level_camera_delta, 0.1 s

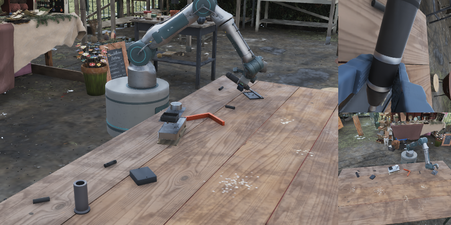R 413 634 2198, 0 58 81, 60 -65 47, 30. Base. Camera 703, 0 34 94, 100 -1 0

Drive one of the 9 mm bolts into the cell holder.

R501501501493495505470
